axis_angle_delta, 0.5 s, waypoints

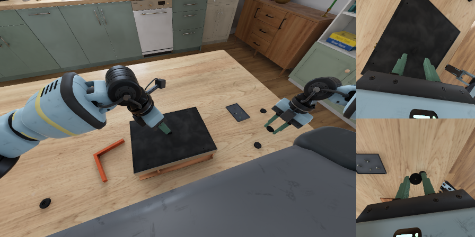R 340 -499 85, 0 25 -97, -96 -28 -7, 31. L 443 -52 166, -2 -35 -94, -94 -30 13, 44. Base. Head -18 53. Camera 180 -23 552, 57 -19 -80, -32 -95 0

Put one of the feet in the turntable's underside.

right position: 2.2 12.0 3.3; rotation: 0.98 0.09 -0.19 18.8; gripper: 2.8
left position: -0.6 4.3 3.1; rotation: -0.68 0.44 0.58 43.5
base: 0.0 0.0 0.0
head: 0.2 0.0
